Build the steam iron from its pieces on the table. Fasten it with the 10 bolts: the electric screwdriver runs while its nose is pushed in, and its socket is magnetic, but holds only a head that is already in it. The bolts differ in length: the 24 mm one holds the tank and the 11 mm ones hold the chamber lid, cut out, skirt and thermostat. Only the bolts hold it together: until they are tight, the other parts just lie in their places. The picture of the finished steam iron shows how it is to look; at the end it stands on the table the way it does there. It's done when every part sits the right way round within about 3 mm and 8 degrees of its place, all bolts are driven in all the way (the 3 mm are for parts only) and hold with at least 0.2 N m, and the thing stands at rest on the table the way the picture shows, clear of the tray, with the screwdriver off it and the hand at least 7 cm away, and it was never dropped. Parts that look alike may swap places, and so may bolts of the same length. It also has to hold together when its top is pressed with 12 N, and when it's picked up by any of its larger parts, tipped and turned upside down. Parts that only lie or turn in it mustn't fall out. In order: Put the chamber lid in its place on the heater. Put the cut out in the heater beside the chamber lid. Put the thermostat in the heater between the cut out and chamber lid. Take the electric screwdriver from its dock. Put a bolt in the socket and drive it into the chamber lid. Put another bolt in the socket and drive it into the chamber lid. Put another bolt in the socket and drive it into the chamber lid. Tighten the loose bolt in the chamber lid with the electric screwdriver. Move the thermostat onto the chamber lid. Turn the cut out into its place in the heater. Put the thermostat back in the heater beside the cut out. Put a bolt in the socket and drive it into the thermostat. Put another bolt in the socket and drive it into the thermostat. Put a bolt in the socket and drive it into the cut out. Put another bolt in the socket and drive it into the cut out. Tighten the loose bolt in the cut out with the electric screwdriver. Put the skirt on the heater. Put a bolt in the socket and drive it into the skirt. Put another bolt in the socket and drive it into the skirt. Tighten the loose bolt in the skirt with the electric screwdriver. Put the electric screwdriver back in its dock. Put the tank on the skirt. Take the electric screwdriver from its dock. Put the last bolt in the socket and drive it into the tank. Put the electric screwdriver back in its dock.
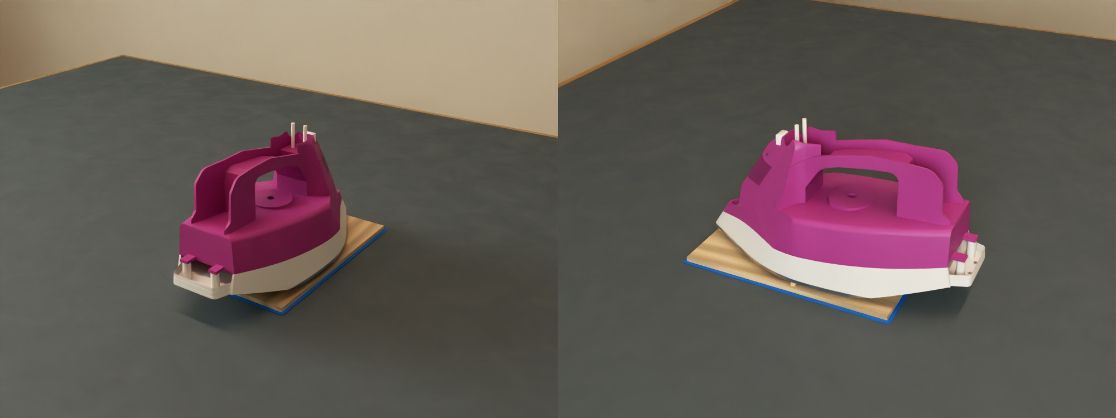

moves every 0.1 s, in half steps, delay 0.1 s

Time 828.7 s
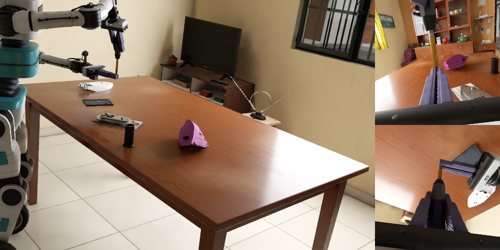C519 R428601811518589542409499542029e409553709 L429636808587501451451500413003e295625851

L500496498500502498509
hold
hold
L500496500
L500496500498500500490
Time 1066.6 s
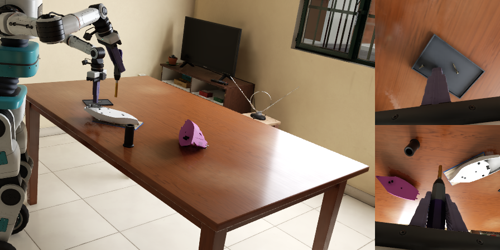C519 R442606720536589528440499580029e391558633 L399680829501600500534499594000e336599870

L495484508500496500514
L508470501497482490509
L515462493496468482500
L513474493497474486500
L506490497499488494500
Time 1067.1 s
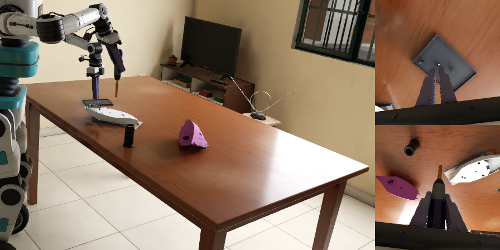C519 R442606721536589528440499580029e391558633 L400673830509600499519499598014e332597872

hold
hold
hold
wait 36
L500502502500502500500
L500510502500510500500
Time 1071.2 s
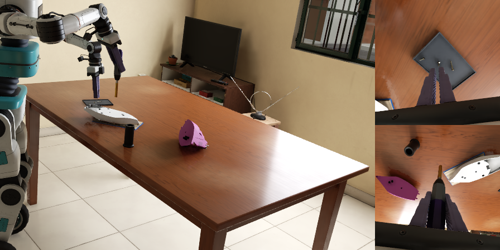C519 R442606721536589528440499580029e391558633 L401673830511599499516499599008e331596873

L502520502500516500500
L504530502500520500500
L502534504500522500500
L502528502500514498500e502500500
L500518500500506498500
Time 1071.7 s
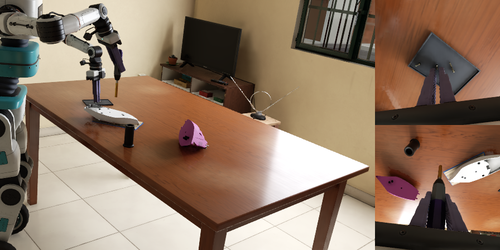C519 R442606721536589528440499580029e391558633 L401680830510599497532499595008e331598872

L502508500
L500506500500500500492
hold
hold
hold
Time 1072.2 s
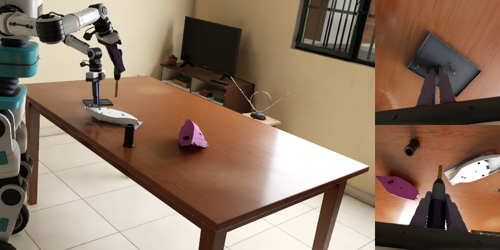C519 R442606720536589528440499580029e391558633 L401681830510599497533499594008e331597872

R500498500
hold
hold
hold
hold
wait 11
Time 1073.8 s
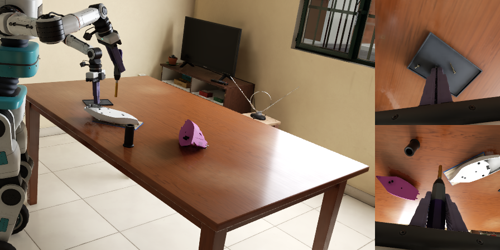C519 R442606720536589528440499580029e391558633 L401681830510599497533499594002e331598872

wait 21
R497500508 L500500502
R492500519498498502500 L502492502
R483502537497496506500 L502478496500504496500
R474502550499494508500 L505464490503510492500
R464502565499494510500 L510464481507522485500
R461502579499492510500 L515468471512534475500
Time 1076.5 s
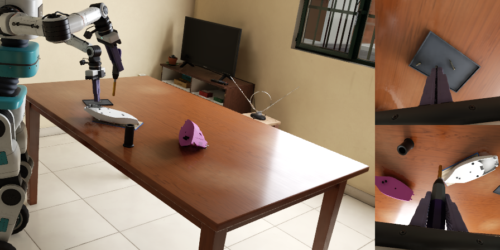C519 R439606728532591528438497579029e396558638 L402677829513599498536497593002e331596873

R461502585499492510500 L517476463517542467500
R458504587499492510500 L520480458521548464500
R458502587499494508500 L522482458527550464500
R462500589499494506500 L522482460531548467500
R466498587500496504500 L519482464535546469500
